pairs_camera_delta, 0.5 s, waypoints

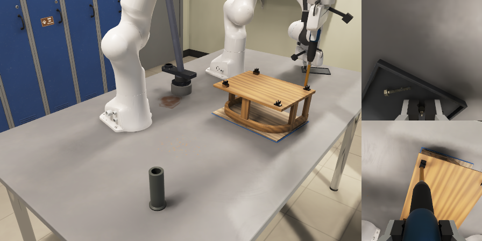R 479 -304 1153, 2 89 46, -50 41 -76, 34. L 713 -302 1829, 0 88 48, -30 -45 84, 6. Camera 620, 0 -88 -47

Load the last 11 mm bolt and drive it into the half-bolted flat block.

R: position x=+0 y=-1 z=+0 grip=-34 | L: position x=+3 y=+5 z=-12 grip=+15
